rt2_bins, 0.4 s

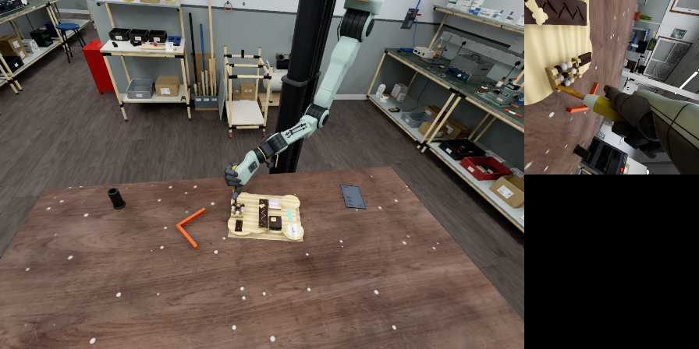R -66 -717 927, -82 -41 -39, 48 -87 -8, 0, tips 80 114 95, 28 40 85, 6 38 70, -16 37 60. Base. Camera 408 -1215 1592, -37 64 -68, 82 57 9

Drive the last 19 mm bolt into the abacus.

0 132 126 134 127 128 143 255 128 128 128 128 128 128 128 128 128 128 128 128 128 128 128
